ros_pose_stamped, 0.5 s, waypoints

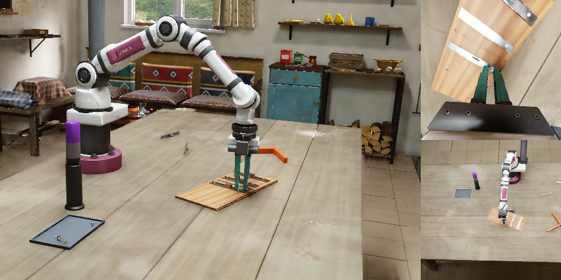R 486 -63 785, 1 0 -100, 99 12 1, 12. Camera 752 -1339 1242, -26 93 -25, 96 28 4
pose: {position: {x: 0.4863, y: -0.0629, z: 0.7854}, orientation: {x: 0.663, y: 0.748, z: 0.000, w: 0.004}}
gripper: {position: 0.0116}

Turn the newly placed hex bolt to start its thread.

pose: {position: {x: 0.4852, y: -0.0628, z: 0.7849}, orientation: {x: 0.173, y: 0.985, z: 0.001, w: 0.005}}
